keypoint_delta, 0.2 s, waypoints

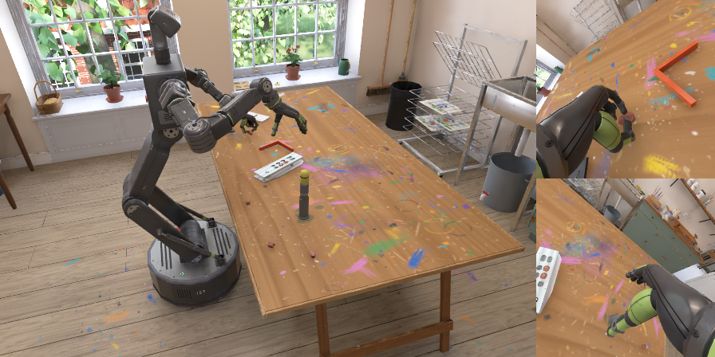R 57 659 1342, 0 100 0, 96 0 27, 96, tips 15 -12 123, 21 106 124, 4 106 125, -13 107 122, -28 104 102. L -126 931 1889, 9 99 -7, -83 4 -55, 6, tips 18 -31 107, 19 -61 109, 6 -45 63, -10 -43 56, -22 -42 51. Base. Camera 980, -2 55 84, 100 3 0

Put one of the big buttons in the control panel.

R500500500501500500501500500 L523488474501500504493500492t501489494i501511494m500500501r500500500l500500500 B500500500
